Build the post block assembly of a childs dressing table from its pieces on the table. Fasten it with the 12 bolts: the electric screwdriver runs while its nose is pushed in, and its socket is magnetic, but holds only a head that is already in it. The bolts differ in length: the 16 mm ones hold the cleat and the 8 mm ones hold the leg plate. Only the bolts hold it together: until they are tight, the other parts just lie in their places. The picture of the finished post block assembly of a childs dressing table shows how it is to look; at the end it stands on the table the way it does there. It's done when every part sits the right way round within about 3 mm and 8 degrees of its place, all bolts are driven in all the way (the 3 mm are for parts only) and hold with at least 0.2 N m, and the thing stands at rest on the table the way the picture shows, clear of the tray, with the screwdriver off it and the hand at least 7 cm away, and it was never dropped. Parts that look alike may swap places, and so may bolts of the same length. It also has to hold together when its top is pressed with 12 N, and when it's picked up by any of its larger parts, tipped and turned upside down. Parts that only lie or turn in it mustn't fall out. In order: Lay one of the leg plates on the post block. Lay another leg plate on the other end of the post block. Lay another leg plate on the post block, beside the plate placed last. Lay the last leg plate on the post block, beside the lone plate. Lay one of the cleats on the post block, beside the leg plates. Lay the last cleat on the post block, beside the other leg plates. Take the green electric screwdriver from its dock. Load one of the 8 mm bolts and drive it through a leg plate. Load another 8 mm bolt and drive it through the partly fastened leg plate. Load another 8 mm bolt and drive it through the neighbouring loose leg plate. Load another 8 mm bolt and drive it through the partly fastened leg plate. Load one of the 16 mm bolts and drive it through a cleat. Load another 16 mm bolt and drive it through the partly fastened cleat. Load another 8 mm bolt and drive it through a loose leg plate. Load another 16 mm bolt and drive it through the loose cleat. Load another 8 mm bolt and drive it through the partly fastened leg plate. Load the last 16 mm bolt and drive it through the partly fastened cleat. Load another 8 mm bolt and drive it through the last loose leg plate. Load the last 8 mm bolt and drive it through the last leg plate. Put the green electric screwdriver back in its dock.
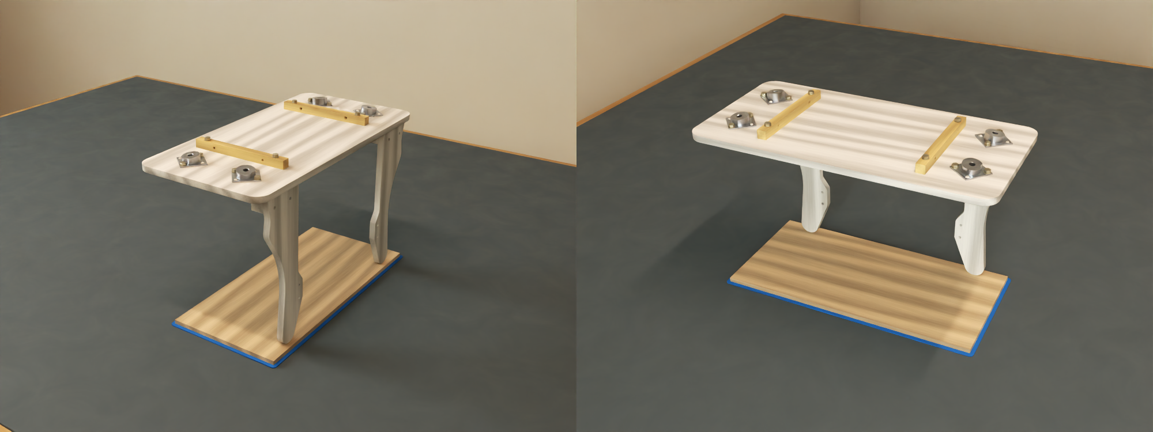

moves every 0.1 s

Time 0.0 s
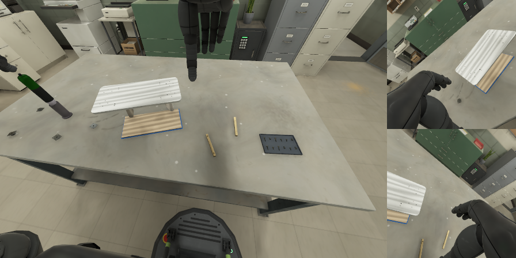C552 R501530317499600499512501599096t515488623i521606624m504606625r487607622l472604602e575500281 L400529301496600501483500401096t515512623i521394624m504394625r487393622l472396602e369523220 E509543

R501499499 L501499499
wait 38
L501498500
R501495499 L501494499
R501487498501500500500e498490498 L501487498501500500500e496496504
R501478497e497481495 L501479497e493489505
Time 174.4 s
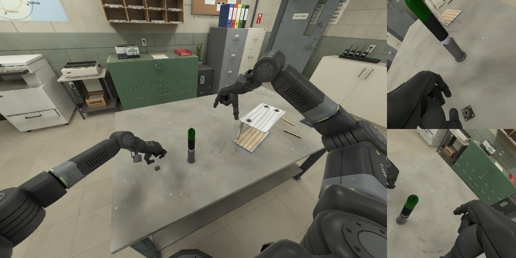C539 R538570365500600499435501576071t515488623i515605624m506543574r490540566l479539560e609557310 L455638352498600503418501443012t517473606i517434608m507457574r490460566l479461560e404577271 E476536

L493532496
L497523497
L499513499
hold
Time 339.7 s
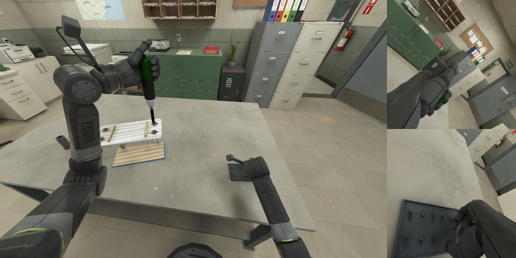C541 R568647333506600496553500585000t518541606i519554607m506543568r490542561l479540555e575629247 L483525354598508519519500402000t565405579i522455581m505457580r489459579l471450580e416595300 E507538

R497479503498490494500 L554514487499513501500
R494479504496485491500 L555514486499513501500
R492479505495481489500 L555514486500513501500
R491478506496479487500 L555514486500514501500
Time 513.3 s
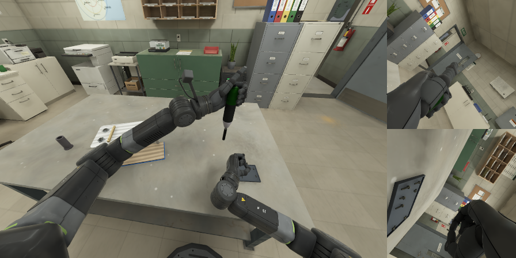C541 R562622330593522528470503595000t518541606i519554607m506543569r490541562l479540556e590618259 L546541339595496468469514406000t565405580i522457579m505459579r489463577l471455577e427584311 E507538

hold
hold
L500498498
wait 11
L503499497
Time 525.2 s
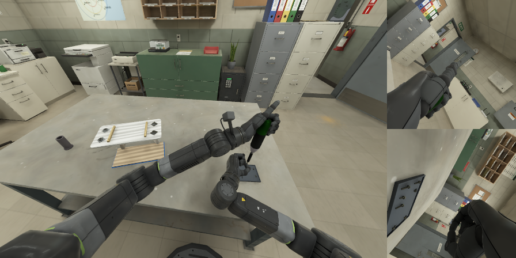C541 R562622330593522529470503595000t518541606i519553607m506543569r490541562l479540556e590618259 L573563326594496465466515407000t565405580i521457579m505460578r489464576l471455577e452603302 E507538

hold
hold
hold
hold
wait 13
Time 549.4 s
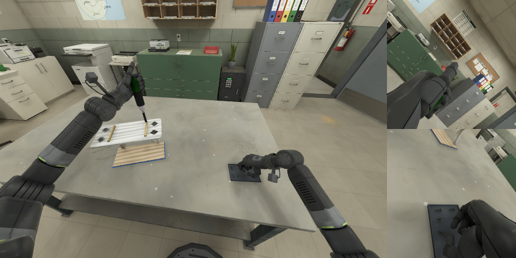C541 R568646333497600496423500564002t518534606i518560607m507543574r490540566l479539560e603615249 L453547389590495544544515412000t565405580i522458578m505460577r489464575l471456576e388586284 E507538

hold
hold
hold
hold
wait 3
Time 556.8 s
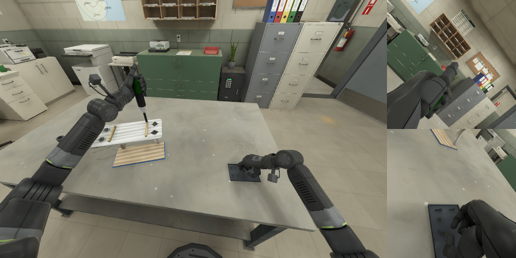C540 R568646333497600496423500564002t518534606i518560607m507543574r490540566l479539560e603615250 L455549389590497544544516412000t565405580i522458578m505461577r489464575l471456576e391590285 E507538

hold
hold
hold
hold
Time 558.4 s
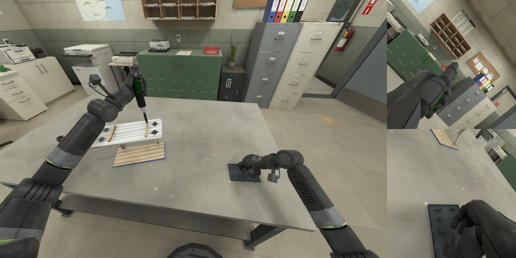C540 R568646333497600496423500564002t518534606i518560607m507543574r490540566l479539560e603615250 L455549389590497544544516412000t565405580i522458578m505461577r489464575l471456576e391591285 E507538

hold
L500507501
hold
hold
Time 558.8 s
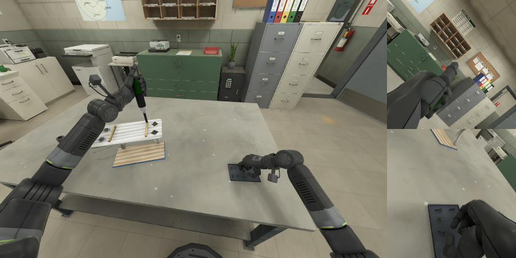C540 R568646333497600496423500564002t518534606i518560607m507543574r490540566l479539560e603615250 L455549389590497544544516412000t565405580i522458578m505461577r489464575l471456576e391591285 E507538

hold
hold
hold
hold
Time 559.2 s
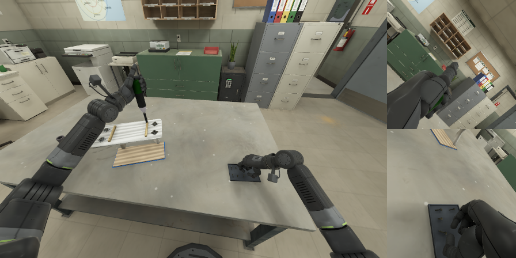C540 R568646333497600496423500564002t518534606i518560607m507543574r490540566l479539560e603615250 L455549389590497544544516412000t565405580i522458578m505461577r489464575l471456576e391591285 E507538

hold
hold
hold
L501506501
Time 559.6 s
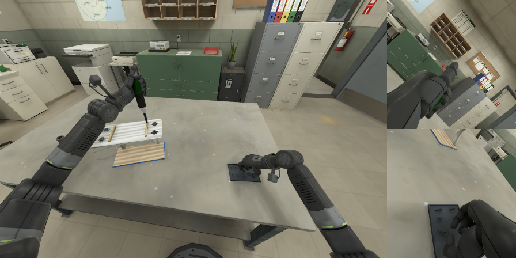C540 R568646333497600496423500564002t518534606i518560607m507543574r490540566l479539560e603615250 L455549389590497544544516412000t565405580i522458578m505461577r489464575l471456576e391591285 E507538

hold
hold
L500506501
hold
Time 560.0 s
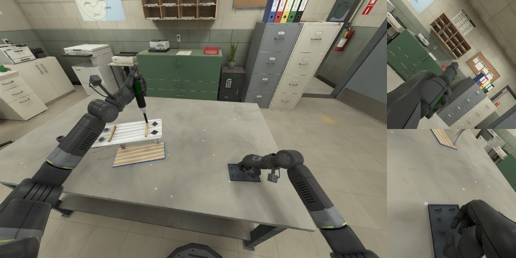C540 R568646333497600496423500564002t518534606i518560607m507543574r490540566l479539560e603615250 L455549389590497544544516412000t565405580i522458578m505461577r489464575l471456576e391591285 E507538

hold
L501506501
hold
hold
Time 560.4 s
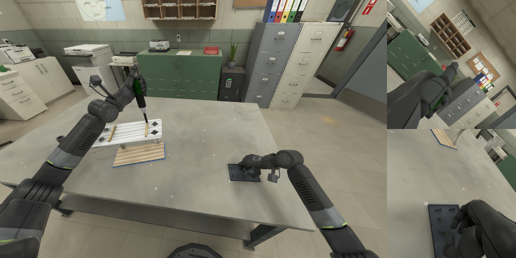C540 R568646333497600496423500564002t518534606i518560607m507543574r490540566l479539560e603615250 L455550389590497544544516412000t565405580i522458578m505461577r489464575l471456576e391591285 E507538

L500506501
hold
hold
L501506501
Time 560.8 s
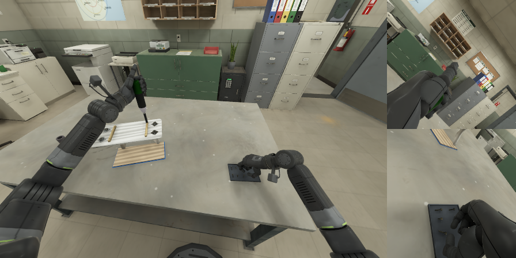C540 R568646333497600496423500564002t518534606i518560607m507543574r490540566l479539560e603615250 L455550389590497544544516412000t565405580i522458578m505461577r489464575l471456576e391591285 E507538

hold
hold
L500506501
hold
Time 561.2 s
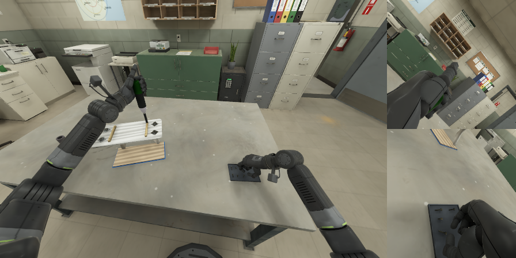C540 R568646333497600496423500564002t518534606i518560607m507543574r490540566l479539560e603615250 L455550389590497544544516412000t565405580i522458578m505461577r489464575l471456576e391591285 E507538

hold
L501506501
hold
hold
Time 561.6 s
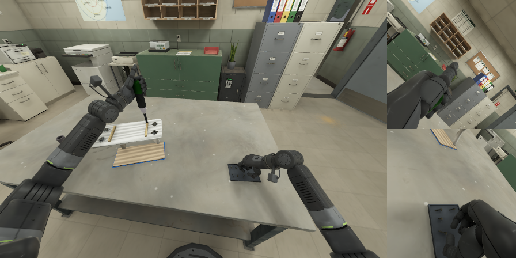C540 R568646333497600496423500564002t518534606i518560607m507543574r490540566l479539560e603615250 L455550389590497544544516412000t565405580i522458578m505461577r489464575l471456576e391591285 E507538

L500506501
hold
hold
L501506501
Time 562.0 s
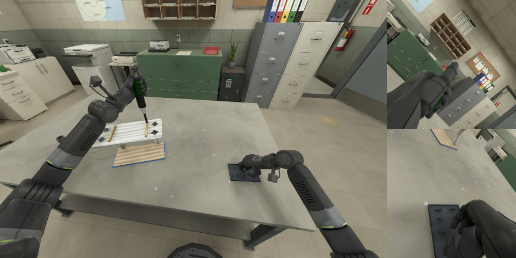C540 R568646333497600496423500564002t518534606i518560607m507543574r490540566l479539560e603615250 L455550389590497544544516412000t565405580i522458578m505461577r489464575l471456576e391591285 E507538

hold
hold
L501506501
hold
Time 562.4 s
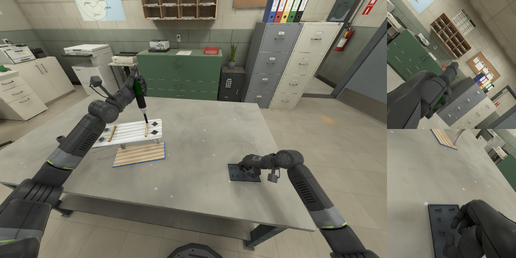C540 R568646333497600496423500564002t518534606i518560607m507543574r490540566l479539560e603615250 L455550389590497544544516412000t565405580i522458578m505461577r489464575l471456576e391591285 E507538

hold
L500506501
hold
hold
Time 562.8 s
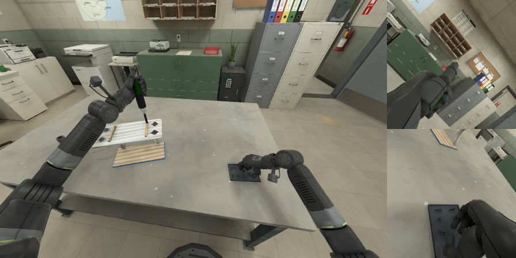C540 R568646333497600496423500564002t518534606i518560607m507543574r490540566l479539560e603615250 L454550390590497544544516412000t565405580i522457578m505460578r489464576l471456576e391591285 E507538

L501507501
hold
L501507501
hold
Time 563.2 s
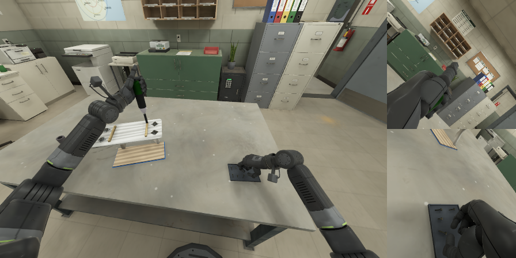C540 R568646333497600496423500564002t518534606i518560607m507543574r490540566l479539560e603615250 L455550390590497544544516412000t565405580i522458578m505460577r489464576l471456576e391591285 E507538

hold
hold
hold
hold
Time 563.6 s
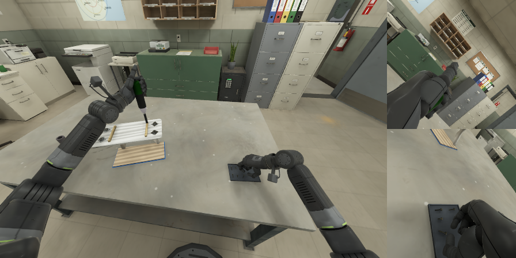C540 R568646333497600496423500564002t518534606i518560607m507543574r490540566l479539560e603615250 L455550390590497544544516412000t565405580i522458578m505460577r489464576l471456576e391591285 E507538

hold
hold
hold
hold
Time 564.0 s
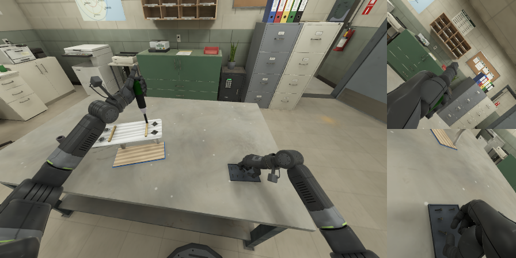C540 R568646333497600496423500564002t518534606i518560607m507543574r490540566l479539560e603615250 L455550390590497544544516412000t565405580i522458578m505460577r489464576l471456576e391591285 E507538

hold
hold
hold
hold
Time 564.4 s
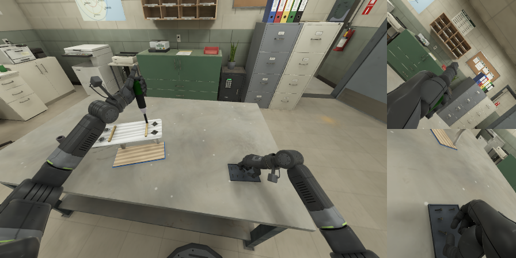C540 R568646333497600496423500564002t518534606i518560607m507543574r490540566l479539560e603615250 L455550390590497544544516412000t565405580i522458578m505460577r489464575l471456576e391591285 E507538

hold
hold
R499501500 L500506501
R498504500 L499503500
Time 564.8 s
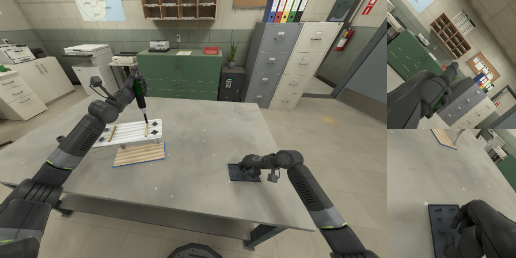C540 R568646333497600496423500564002t518534606i518560607m507543574r490540566l479539560e603615250 L455550389590497544544516412000t565405580i522458578m505460577r489464576l471456576e391591285 E507538

R496507499 L498500500
R496511499 L497498500
R496512498 L497497499
R498511499 L498496499
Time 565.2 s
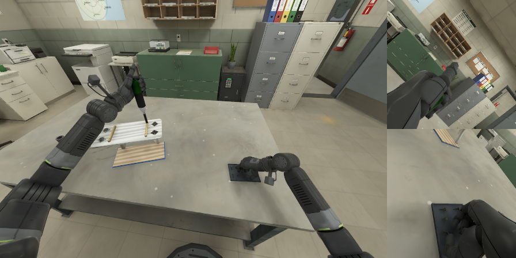C541 R567651332497600496423500564002t518534606i518560607m507543574r490540566l479539560e602616249 L454549389590496544544515411000t565405580i522458578m505460577r489464576l471456576e390591284 E507538

R499508499 L499496499
R500505499 L500494499
R501503499 L500490498
L500483498
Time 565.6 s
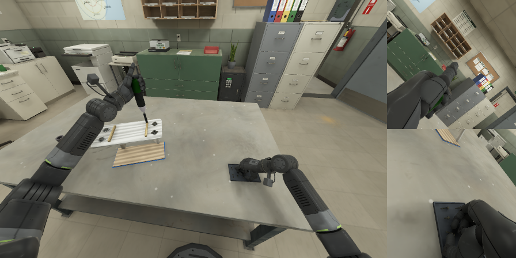C541 R567653332497600496423500564002t518534606i518560607m507543574r490540566l479539560e601617248 L454547389590495544544515412000t565405580i522458578m505460577r489464575l471456576e391591284 E507538

L501478498
L501479498
Ri500500501 L501481498
hold
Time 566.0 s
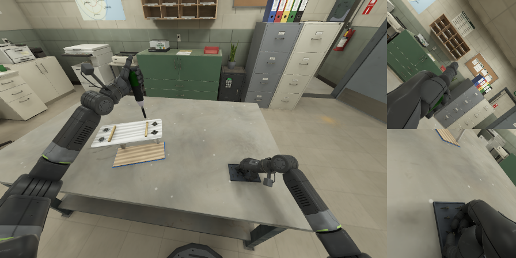C541 R567653333497600496423500564002t518534606i518560607m507543574r490540566l479539560e601617248 L454540389590495544544515412000t565405580i522458578m505460577r489464575l471456576e391588287 E507538

L501494499
Ri500501501
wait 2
Ri499500500
Rt500502499i500498499m500500499r500500499l500500499
Rt500504498i500496498m500500497r500500497l501500497
